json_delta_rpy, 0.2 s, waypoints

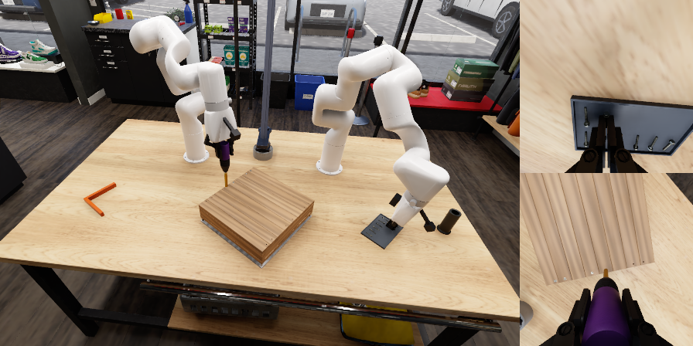R 368 -108 267, 15 13 -98, 68 -73 1, 36. L 415 532 30, -10 -14 -98, 82 -58 0, 2. Camera 1147 87 807, -78 -7 -63, -11 99 3

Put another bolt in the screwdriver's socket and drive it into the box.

{"right": {"position": {"x": -1.3, "y": -0.6, "z": -5.4}, "rotation": {"roll": 0.1, "pitch": 0.2, "yaw": 0.0}, "grip": 0.00}, "left": {"position": {"x": 0.1, "y": -0.1, "z": 0.0}, "grip": 0.00}}
